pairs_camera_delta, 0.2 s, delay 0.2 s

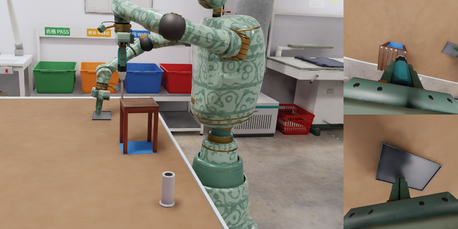R -393 -16 1983, -18 97 17, 67 24 -70, 2. L -199 -209 1496, -4 96 28, -23 -28 93, 34. Base. Camera 588, 5 -96 -28

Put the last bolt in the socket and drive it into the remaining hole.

R: position x=+16 y=-46 z=-35 rotation rx=-0.9 ry=-14.5 rz=-1.2 grip=-2 | L: position x=+0 y=+1 z=+0 rotation rx=+0.1 ry=+0.0 rz=+0.1 grip=-34 | base forward=+0 left=+0 turn_left=+0.0
